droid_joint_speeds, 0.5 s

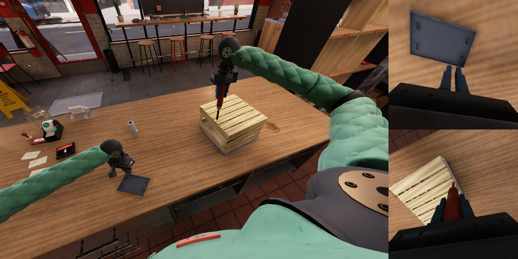R joints 62 65 -52 119 -94 106 -123, 654 -377 1135, -1 1 -100, 12 99 0, 30. L joints 51 49 -77 117 60 -85 36, 606 175 808, -1 -2 -100, 51 86 -2, 10. Torso joints 763. Base. Head -21 46. Camera 137 -31 1522, 64 -25 -72, -36 -93 0

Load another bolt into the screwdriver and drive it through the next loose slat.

[0.00, 0.00, 0.00, 0.00, 0.00, 0.00, 0.00, 0.81, 0.00, 0.04, -0.05, 0.00, -0.02, 0.05, -0.07, 0.91, 0.000, 0.000, 0.000, 0.000, 0.00, 0.00]
